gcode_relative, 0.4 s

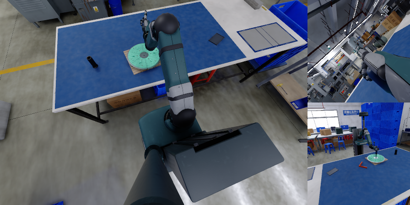R 829 -9 241, 83 56 4, 56 -83 3, 0, tips 65 95 80, 22 42 75, 5 42 77. Base. Camera -7 155 733, 34 -12 -93, -33 -95 0

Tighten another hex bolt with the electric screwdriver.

G91 G1 X43.9 Y-10.8 Z-2.5 A-0.1 B-0.4 C-0.9 S0.0
